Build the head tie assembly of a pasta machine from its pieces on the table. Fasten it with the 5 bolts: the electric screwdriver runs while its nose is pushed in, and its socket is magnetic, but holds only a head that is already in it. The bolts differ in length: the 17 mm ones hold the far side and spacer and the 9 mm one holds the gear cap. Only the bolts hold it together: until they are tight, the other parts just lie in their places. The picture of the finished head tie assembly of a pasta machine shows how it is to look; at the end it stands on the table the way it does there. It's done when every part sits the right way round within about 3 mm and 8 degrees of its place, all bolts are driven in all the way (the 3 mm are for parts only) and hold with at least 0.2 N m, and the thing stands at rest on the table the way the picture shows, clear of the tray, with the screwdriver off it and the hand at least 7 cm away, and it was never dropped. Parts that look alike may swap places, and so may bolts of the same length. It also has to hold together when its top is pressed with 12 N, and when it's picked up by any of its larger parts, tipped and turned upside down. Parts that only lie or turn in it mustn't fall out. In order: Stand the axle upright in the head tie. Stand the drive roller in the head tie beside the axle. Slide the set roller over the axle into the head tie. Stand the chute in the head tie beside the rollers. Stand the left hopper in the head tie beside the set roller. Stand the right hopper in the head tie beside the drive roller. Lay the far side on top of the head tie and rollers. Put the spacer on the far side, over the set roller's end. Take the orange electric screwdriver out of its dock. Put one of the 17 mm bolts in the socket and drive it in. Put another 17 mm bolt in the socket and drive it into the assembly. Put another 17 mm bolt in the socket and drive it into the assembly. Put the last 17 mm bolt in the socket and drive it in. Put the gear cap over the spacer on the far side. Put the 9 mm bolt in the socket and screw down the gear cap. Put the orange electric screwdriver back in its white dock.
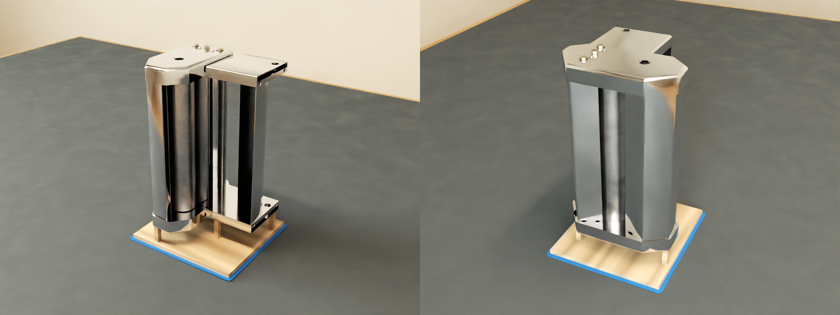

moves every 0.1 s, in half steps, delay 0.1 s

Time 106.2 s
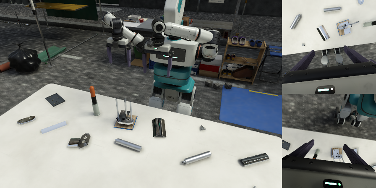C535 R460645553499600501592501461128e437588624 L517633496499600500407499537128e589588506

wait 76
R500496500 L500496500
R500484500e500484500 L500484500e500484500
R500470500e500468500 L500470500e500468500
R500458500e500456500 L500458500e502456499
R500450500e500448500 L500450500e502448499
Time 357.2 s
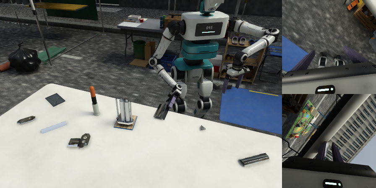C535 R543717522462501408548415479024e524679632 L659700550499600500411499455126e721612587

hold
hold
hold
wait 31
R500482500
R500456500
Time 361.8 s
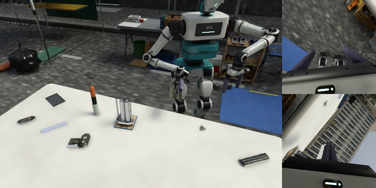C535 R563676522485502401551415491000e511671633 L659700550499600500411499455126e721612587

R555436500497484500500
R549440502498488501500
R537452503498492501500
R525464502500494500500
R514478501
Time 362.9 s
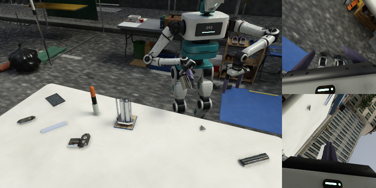C535 R577659523498500400552415499000e512671626 L659700550499600500411499455126e721612587

R485500505500504500500 L488500495500504500500 B519500484
R473502505500506500500 L478502490500506500500 B532499474
R467502508500506500500 L475502490500506500500 B542499466
R467502510500508500500 L474502491502508499500 B550498459
R474500512500508500500 L476502494502508499500 B557498453
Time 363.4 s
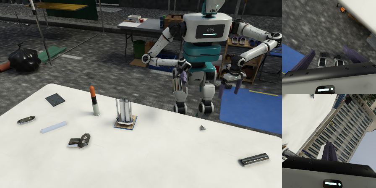C535 R561659514485501401551415492000e509669623 L646700529499600499406499467126e714613565

R478500511500506500500 L479500494500506500500 B561497450
R484500509500504500500 L485500495 B563497448
R488500508498504501500 L490500498500502500500 B562497448
B560497450
R502500499500500500500 L501500502 B555497455
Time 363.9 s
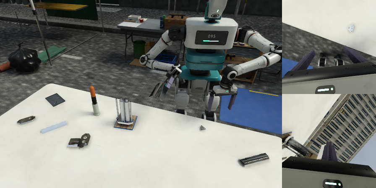C535 R531659497461500408548415479000e505668614 L618700492500600500400500490126e691613513

R508498493500498500500 L508500501498498501500 B547498461
R514498488500496500500 L517498501498496501500 B538499468
R519498486500494500500 L523498502500494500500 B528500477
R523498480498494501500 L526500499500492500500 B516500486
R527498476498492501500 L528500499500492500500
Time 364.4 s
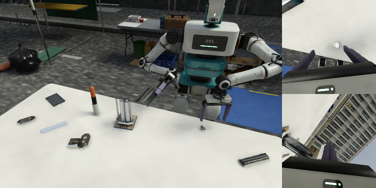C535 R517659483453501412546415475000e503669604 L602700470499600500400499500126e675613480

R527496479500492500500 L530496501500494500500
R521498484500494500500 L523498502500494500500
R512500490 L511502498
R506500495500498500500 L504502499
hold
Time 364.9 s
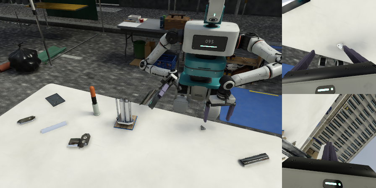C535 R522659479457501410547415477000e505671599 L608700470499600500400499495126e679613479

hold
hold
hold
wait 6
R492484499495502504500
R477458501489506512500
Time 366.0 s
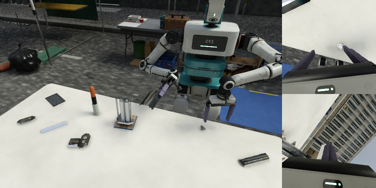C535 R522659479457501409547415477000e505671599 L608700470499600500400499495126e679613479

R463434503482510519500
R456414504477512522500
R457402508477510525500
R465394514477510525500
R473394518476510524500
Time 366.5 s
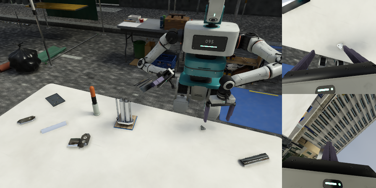C535 R511637480452475416562422488000e501668598 L607700470499600500400499495126e679613479

R479396518476510524500
R483398520474510525500e478482484
R486400523474508525500
R490402525474506525500
R495402525474506525500
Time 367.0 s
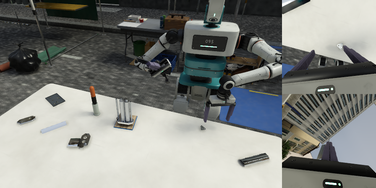C535 R506609486455445429578437499000e495663594 L608700470499600500400499495126e679613479

R499404527474506525500
R503408531474504525500
R509412535475504527500
R514414535475504527500e475468490
R517420535475502527500
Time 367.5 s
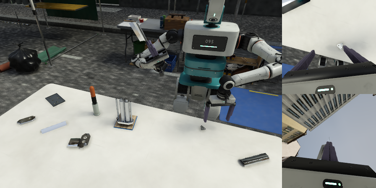C535 R507583495469421448591459508000e490657592 L608700470499600500400499495126e679613479

R521430537475502527500
R524436540477502525500
R527442540478500527500
R531446539478500530500
R534452536478500530500
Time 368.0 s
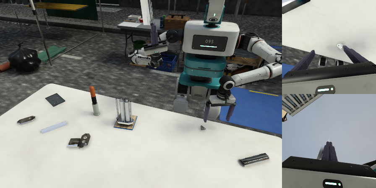C535 R514564505491406468598486513000e484649590 L608700470499600500400499495126e679613479

R536458535478500527500
R537466534480498528500
R537474534481498530500
R539482535481498530500
R540490531481498530500
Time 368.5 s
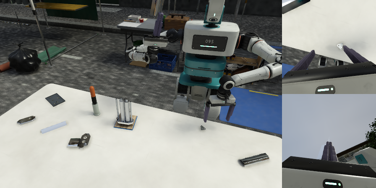C535 R524555515519402488598517514000e480641589 L608700470499600500400499495126e679613479

R540496528482498531500
R538502525482498531500
R536508527485498532500
R535516525485496532500
R534522521485496532500
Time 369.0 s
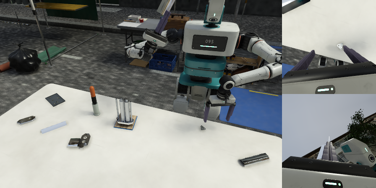C535 R535556523547412504587548511000e478635588 L608700470499600500400499495126e679613479

R533526517486498533500
R530530516488498535500
R526536515489498533500
R522544510489498533500
R518550506490498535500
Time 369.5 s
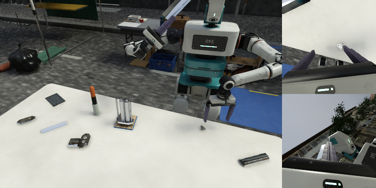C535 R543565528572433516567574505000e476630587 L608700470499600500400499495126e679613479

R514554504492500533500
R510558502492500533500
R506560500493500535500
R502564499493500535500
R499568496493500535500
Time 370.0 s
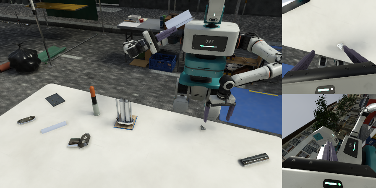C535 R545581528590462521539592498000e475627586 L608700470499600500400499495126e679613479

R495572494496500535500e497488497
R491574492496502535500
R485576489497504537500
R481576487499504535500
R474576485499504535500
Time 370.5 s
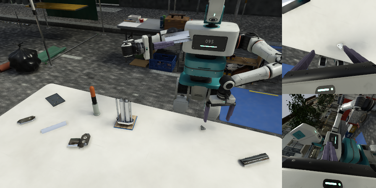C535 R542602526598496520505600494000e475625585 L608700470499600500400499495126e679613479

R470576484499504535500
R466578482500506534500
R460580482500506534500
R455576481500506534500
R449572481502508536500
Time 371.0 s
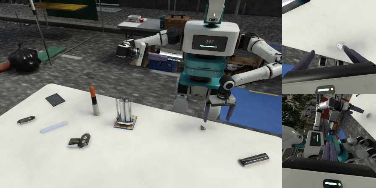C535 R532624521595529515472596494000e475624584 L608700470499600500400499495126e679613479

R445570482502510536500
R440568483502510536500
R436568481503510534500
R432568480503510534500
R429566479503512534500
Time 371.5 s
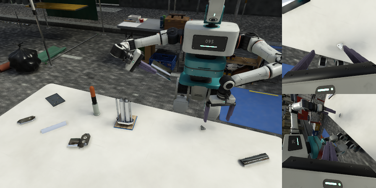C535 R515643516581558508441581500000e475623582 L608700470499600500400499495126e679613479

R429562482505514533500
R427560483505514533500
R423558485503514534500
R422552486503516534500
R419544488503516531500
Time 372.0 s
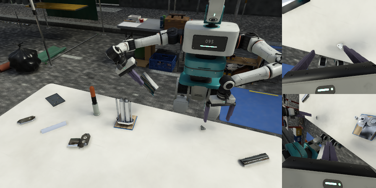C535 R494660511559581501420558512000e475622581 L608700470499600500400499495126e679613479

R417540493505516530500
R417540495506518532500
R418536497505518533500
R419530498503520531500
R421526500505520530500
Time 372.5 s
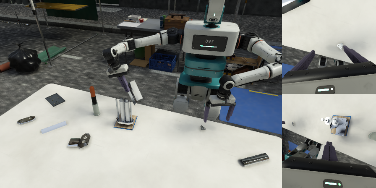C535 R471671509532595498409531529000e475621580 L608700470499600500400499495126e679613479

R421522500505520530500
R426514498504520529500
R431506499504520529500
R457506487504516523500
R503510463503510513500
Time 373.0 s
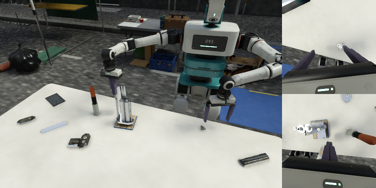C535 R451675509505600498412505547000e475621580 L608700470499600500400499495126e679613479

R530512453
R533510458
R525506473
R512502490
R503500497
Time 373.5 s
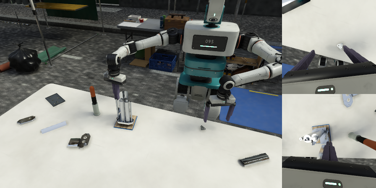C535 R457678500501600499413501549000e477623571 L608700470499600500400499495126e679613479

hold
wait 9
R502500499
R503500495
R505498490
R506498492
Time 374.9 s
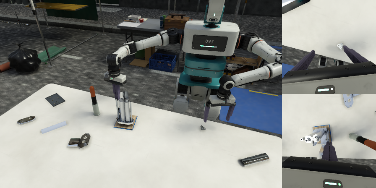C535 R457678499501600499413501549000e477623571 L608700470499600500400499495126e679613479

R505500496
R502502499
hold
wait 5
R500502500
R500504500498500501500
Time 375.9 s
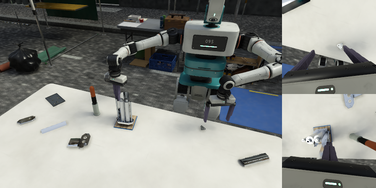C535 R458678498501600499413501549000e477623570 L608700470499600500400499495126e679613479

R500504500
R500502500
R500504500
R500504500
R500506500
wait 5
